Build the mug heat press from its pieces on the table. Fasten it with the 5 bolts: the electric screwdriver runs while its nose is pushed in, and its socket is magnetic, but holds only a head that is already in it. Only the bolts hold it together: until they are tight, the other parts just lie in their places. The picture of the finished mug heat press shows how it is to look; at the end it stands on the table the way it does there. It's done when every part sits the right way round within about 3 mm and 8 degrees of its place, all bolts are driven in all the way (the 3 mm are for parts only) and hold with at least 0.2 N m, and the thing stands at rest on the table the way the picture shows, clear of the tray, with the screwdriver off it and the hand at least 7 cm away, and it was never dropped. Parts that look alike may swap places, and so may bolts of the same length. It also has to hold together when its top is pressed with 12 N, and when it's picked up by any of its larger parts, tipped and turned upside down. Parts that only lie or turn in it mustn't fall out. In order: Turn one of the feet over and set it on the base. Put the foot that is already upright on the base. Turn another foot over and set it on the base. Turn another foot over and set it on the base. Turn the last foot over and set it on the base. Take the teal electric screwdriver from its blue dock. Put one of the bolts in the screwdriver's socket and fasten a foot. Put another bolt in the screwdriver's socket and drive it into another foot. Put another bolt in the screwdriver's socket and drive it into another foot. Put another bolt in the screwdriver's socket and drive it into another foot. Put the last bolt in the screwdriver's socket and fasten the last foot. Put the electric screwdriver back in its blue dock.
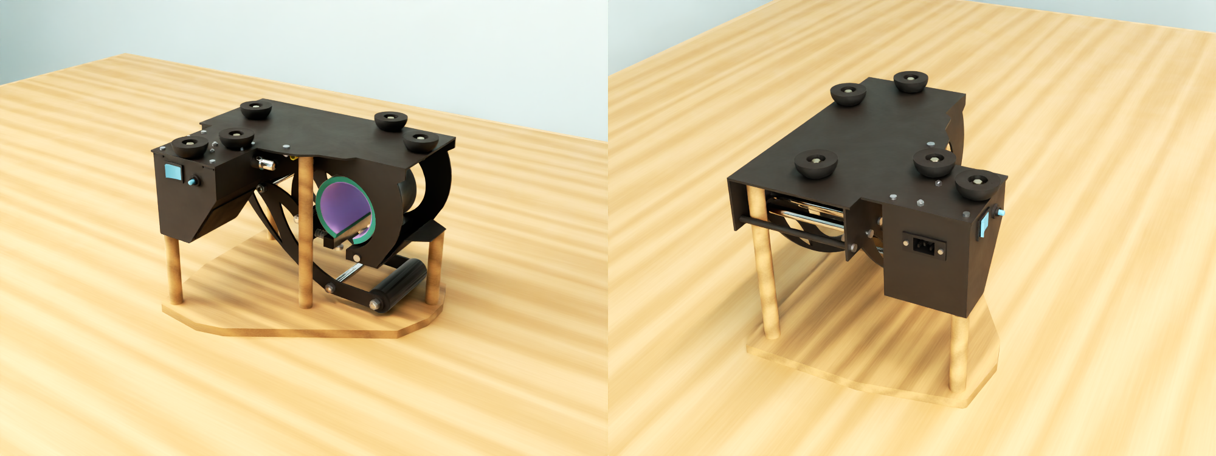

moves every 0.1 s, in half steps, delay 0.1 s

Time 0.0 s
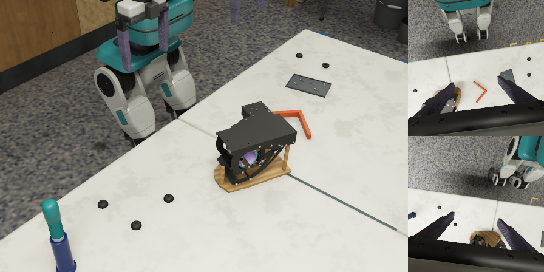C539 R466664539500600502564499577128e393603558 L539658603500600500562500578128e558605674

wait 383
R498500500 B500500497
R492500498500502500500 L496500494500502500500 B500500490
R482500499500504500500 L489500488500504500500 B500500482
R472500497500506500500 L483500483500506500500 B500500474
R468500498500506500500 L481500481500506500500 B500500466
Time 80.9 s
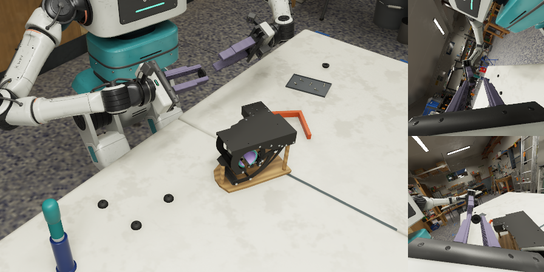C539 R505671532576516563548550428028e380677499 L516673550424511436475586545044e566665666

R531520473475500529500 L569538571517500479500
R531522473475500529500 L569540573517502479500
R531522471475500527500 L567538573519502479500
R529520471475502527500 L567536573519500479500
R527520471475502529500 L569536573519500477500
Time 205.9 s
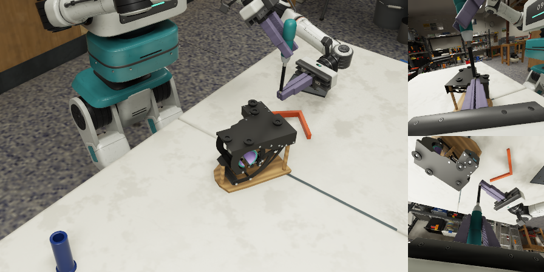C539 R565659542562572468548499588029e462611522 L560697546422515439438499579002e566674644

R500508500
R500510498 L500500500
R500512500
R498514500
hold
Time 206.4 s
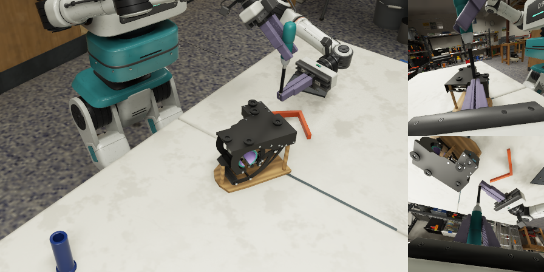C539 R565661542562571468547499588029e462612522 L560697546422516439438499579002e566674644

R500508500
hold
R502506502
hold
R500500500
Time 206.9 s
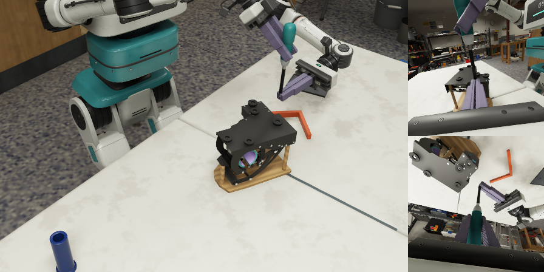C539 R565662543562572468547499588029e462612522 L560697546422516439438499579002e566674644

R500498500
R500498498
hold
hold
hold
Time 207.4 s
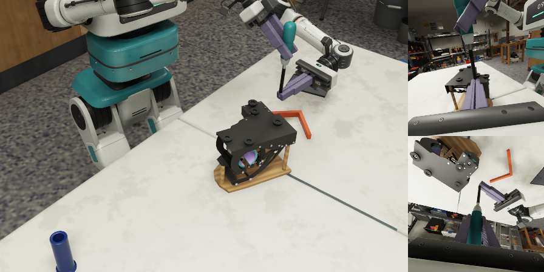C539 R565661542562572468547499588029e462612522 L560697546422516439438499579001e566674644

hold
hold
R500500500
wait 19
L500498500500500500515
hold
hold
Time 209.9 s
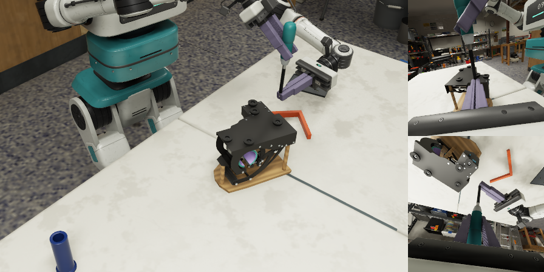C539 R565661542562572468548499588029e462612522 L560697546422516439438499579001e566674644

hold
hold
R494490496 L506502506
R485478489500504500500 L515502513
R473480477500514500500 L521500517
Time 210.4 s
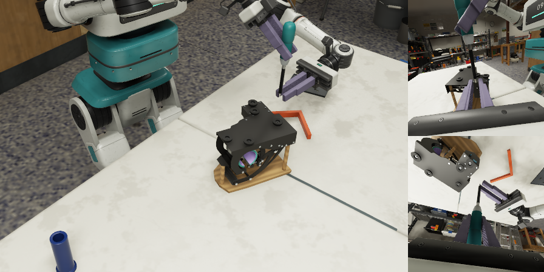C539 R564660542562572467548499588029e462612522 L561697547422515439438499579016e566674644

R459494470500524500500 L521500517
R450502464500532500500 L515500513
R446502460500536500500
R446504460500538502500
R446504462500536502500
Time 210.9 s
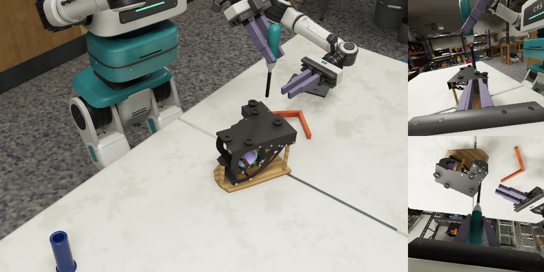C539 R552660532551572452569499572029e458608520 L565697550422515439438499579016e567673644

R455508470500528500500
R469512479500520500500
R486512491500512502500
R496506498
hold
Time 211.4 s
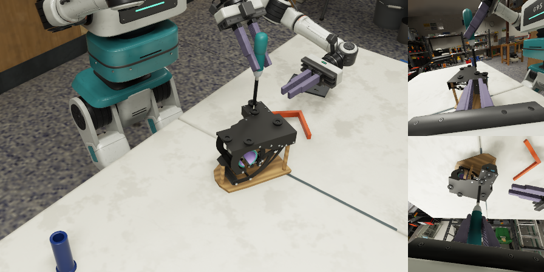C539 R543662526540572443582499557029e458607520 L565697550422516439438499579016e567673643

hold
hold
R500498502
hold
hold
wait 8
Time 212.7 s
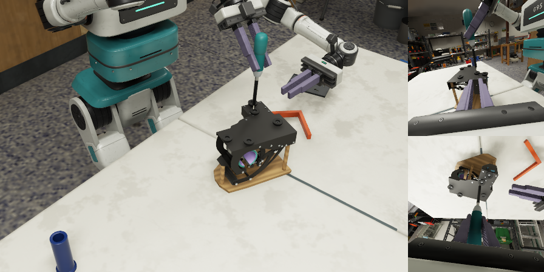C539 R543662527540572443582499557029e458607520 L565697550422516439438499579016e567673644

hold
hold
hold
hold
hold
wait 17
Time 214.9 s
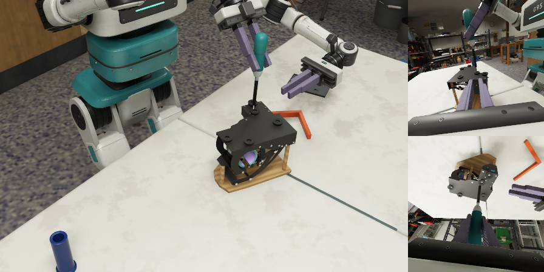C539 R543662526540572443582499557029e458607520 L565697550422516439438499579016e567673644

hold
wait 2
R500500502
R504504504
R506508504
R506508504
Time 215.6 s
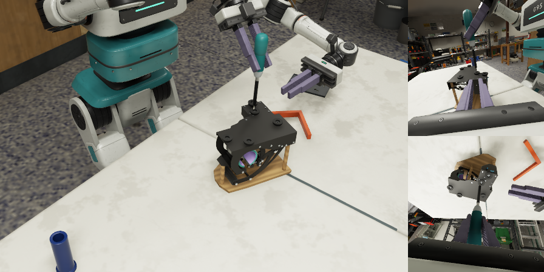C539 R544663527540572443582499557029e458607520 L565697550422516439438499579016e567673643

R502506502
R500506502
R500506500
R500504500
R500504500
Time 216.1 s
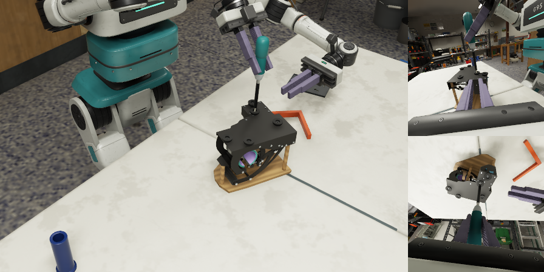C539 R545665527540572443582499557029e459608521 L565697550422516439438499579016e567673644

R500504500
R500504502
R500506502
hold
R500508502
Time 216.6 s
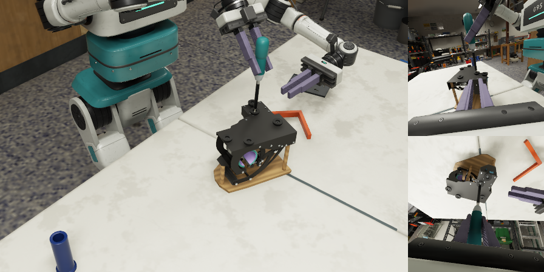C539 R544666527540572443582499557029e459609521 L565697550422516439438499579016e567673643

R500500500500500500500
R500498500
hold
hold
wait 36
R500496500
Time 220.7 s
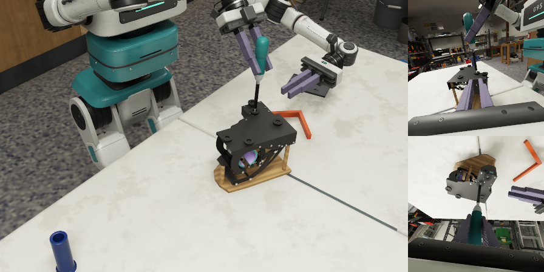C539 R544666527540572443582500557029e459609521 L565697550422516439438499579016e567673644

hold
R500494502
hold
R500498500
R500502500
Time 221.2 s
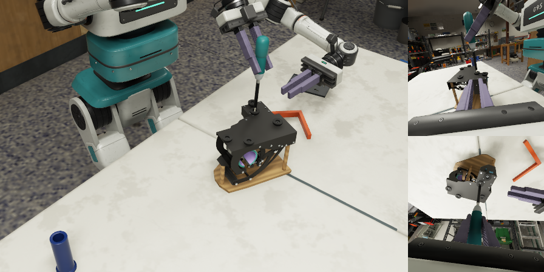C539 R544665528540572443582500557029e459608521 L565697550422516439438499579016e567673644

R498504500
R498504502
R500504500
R500506500
R500508500
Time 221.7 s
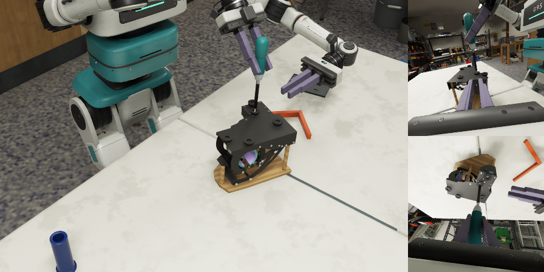C539 R544666528540572443582499557029e459609521 L565696550422516439438499579016e567673644

hold
R500498500
hold
hold
hold
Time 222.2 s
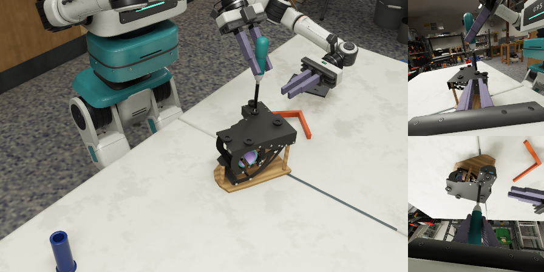C539 R544666528540572443582500557029e459609521 L565697550422516439438499579016e567673643

hold
hold
hold
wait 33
R500496500
R500492500
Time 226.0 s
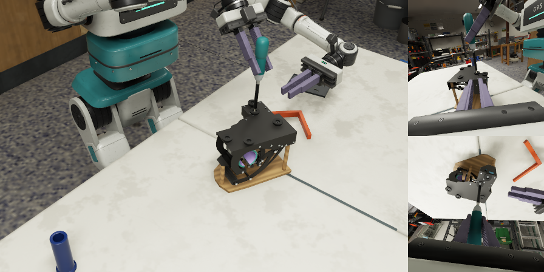C539 R544666527540572443582499557029e459609521 L565697550422516439438499579016e567673644

hold
hold
hold
R500500500
R500502502
R500504502
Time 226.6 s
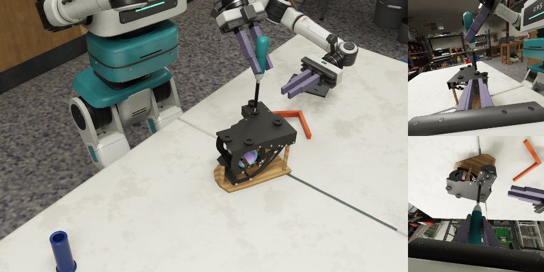C539 R545665527540572443582499557029e459608521 L565697550422516439438499579016e567673644

R498504500
R498502500
R500504500
R500504500
hold
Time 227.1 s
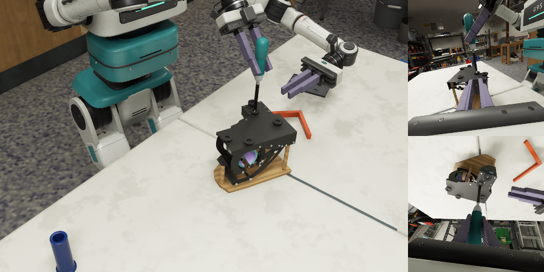C539 R544666527540572443582499557029e460609521 L565697550422516439438499579016e567673644

hold
hold
hold
hold
hold
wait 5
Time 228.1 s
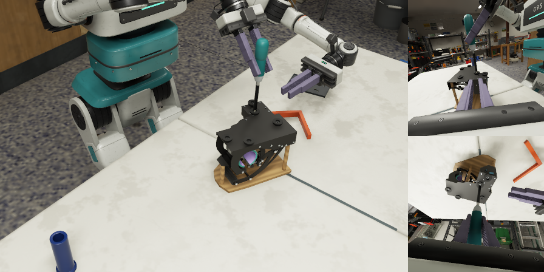C539 R544667527540572443582499557029e460609521 L565697550422516439438499579016e567673644

hold
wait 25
R498498500
R496498502
hold
R500500500
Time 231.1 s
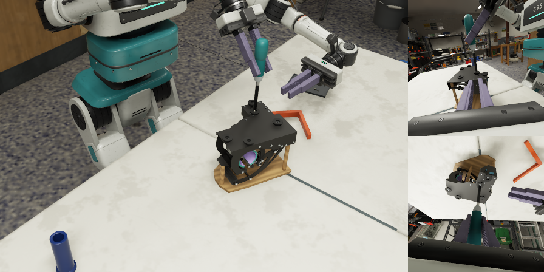C539 R544667528540572443582499557029e459609521 L565697550422516439438499579016e567673644

R500502500
R500502500
R500502500
R500502500
hold
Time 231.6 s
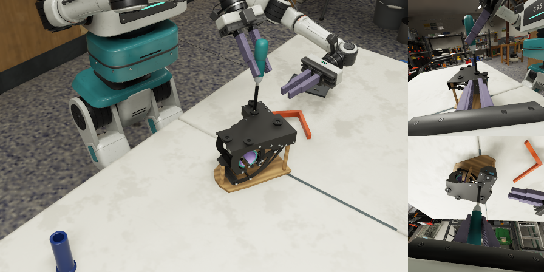C539 R544667527540572443582499557029e460609521 L565697550422516439438499579016e567673644

R498500500
hold
hold
hold
hold
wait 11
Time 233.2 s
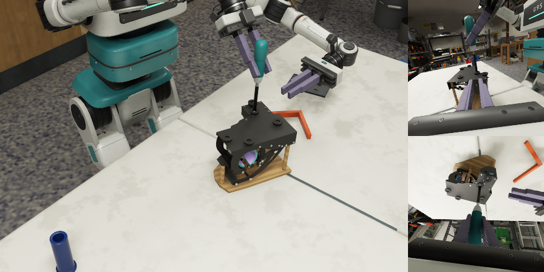C539 R544668527540572443582499557029e459609520 L565697550422516439438499579016e567673644

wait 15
L500500500500500500493
R500502500 L502502506500502496500
R498510500 L505506514500504490500
R498512500 L511514524499506482500
L519522531497510474500
R500510498 L524522539497512468500
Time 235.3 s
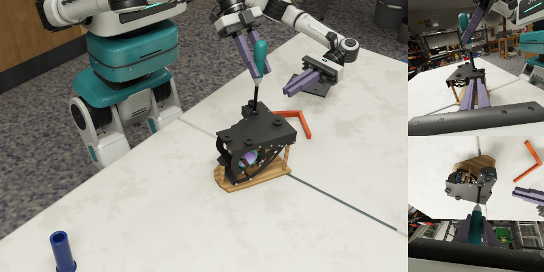C539 R544668528540571443582499557029e460610520 L567699554422523442442506581008e567672644

L526522541496512466500
R500510498 L528522543498514466500
L528522543498514466500
L528522541496512466500
R500510500 L526522541496512466500
